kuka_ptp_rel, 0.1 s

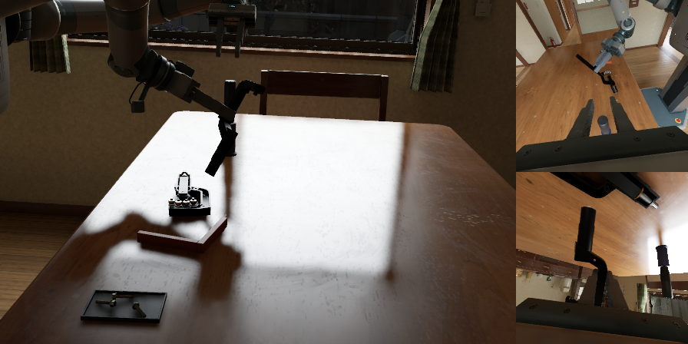R joints 114 12 -124 124 23 -60 -63, 628 87 183, 74 43 -51, -51 86 0, 20. L joints 84 66 -67 80 -44 89 -69, 602 369 285, 0 -80 -59, -100 0 0, 38. Torso joints 605. Base. Camera 748 -1250 490, -3 95 -31, 100 5 4

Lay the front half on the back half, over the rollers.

R: PTP_REL {A1 0.72, A2 -1.77, A3 0.44, A4 -0.89, A5 4.77, A6 -1.60, A7 1.31}
R: GRIP(0.0)
